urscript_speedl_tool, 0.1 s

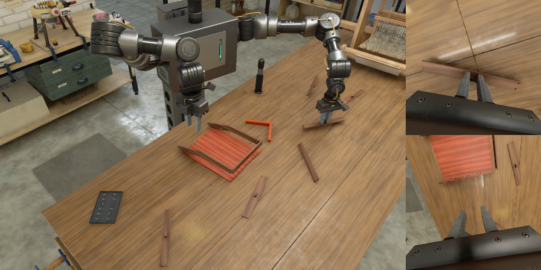R -53 715 864, 0 100 0, 77 0 -64, 34. L 577 973 1190, 0 100 0, -96 0 -27, 17. Base. Camera 1008, -2 66 75, 100 3 0

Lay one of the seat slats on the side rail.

speedl(in_tool([-0.093, 0.051, 0.065, 0.01, 0.01, 1.48]), a=5) # right
rq_move(177) # right
speedl(in_tool([0.023, 0.102, -0.122, 0.00, 0.00, 0.00]), a=5) # left
rq_move(255) # left
set_base([0.000, 0.000, 0.00])
